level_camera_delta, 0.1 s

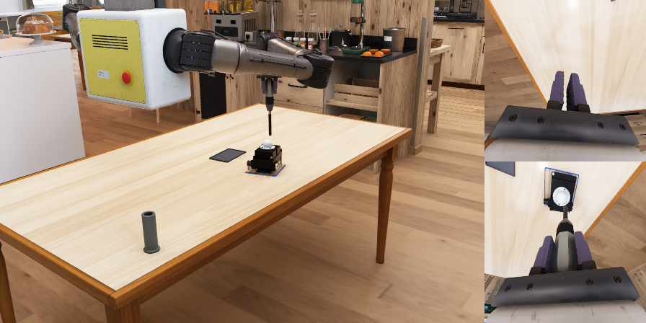R 92 404 1892, 1 100 2, 100 -1 -3, 30. L -347 380 2123, 0 100 0, 48 0 -88, 9. Base. Camera 733, -1 34 94, 100 3 0

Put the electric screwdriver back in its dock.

R500499500500500500470 L500500500500500500501 B500490516
